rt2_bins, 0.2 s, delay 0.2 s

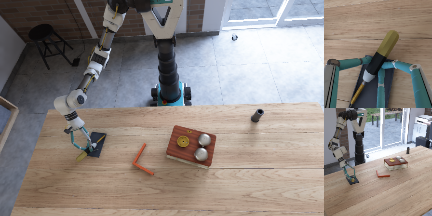R 634 -448 803, 58 22 -78, -31 -83 -46, 19, tips 0 -23 198, 4 12 195, -4 12 195. Base. Camera 951 65 1808, -49 -9 -86, -2 100 -9

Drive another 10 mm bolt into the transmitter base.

0 128 128 128 114 135 121 227 128 128 128 128 128 128 128 128 128 128 128 128
